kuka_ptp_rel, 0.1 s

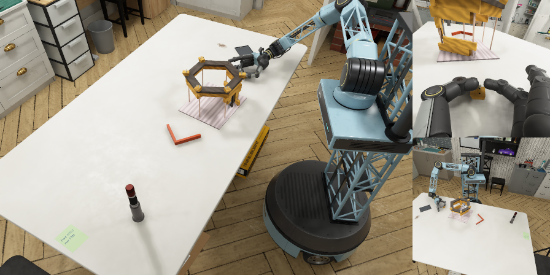R joints 98 79 41 91 28 60 -52, 505 -461 36, 72 64 -26, 68 -73 8, 9, tips 0 -17 158, 30 102 173, 0 15 161, -30 95 178. Torso joints 503. Base. Camera 569 1095 1154, 6 -68 -73, -100 -10 0

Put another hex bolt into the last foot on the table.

PTP_REL {A1 -0.96, A2 -1.70, A3 -0.68, A4 -0.97, A5 -0.62, A6 -0.27, A7 1.38}
SET_index({index_x 0.0, index_y 7.6, index_z -3.8})
SET_ring({ring_x 0.0, ring_y 16.0, ring_z -7.8})
